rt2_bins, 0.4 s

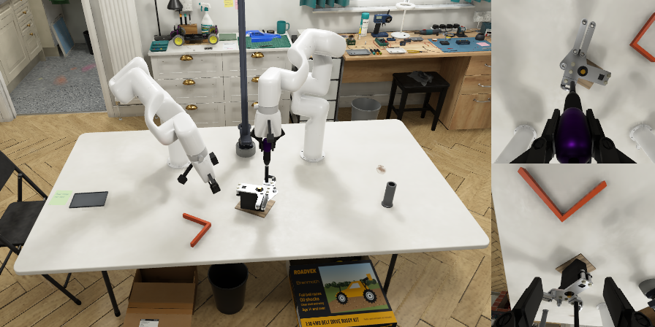R 492 -159 955, -11 27 -96, -94 -35 1, 80. L 397 64 1056, 2 -1 -100, 0 -100 1, 35. Camera 1769 -90 1938, -82 4 -58, 6 100 -2

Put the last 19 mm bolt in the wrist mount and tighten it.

0 128 128 128 128 128 128 25 129 128 127 128 128 128 255
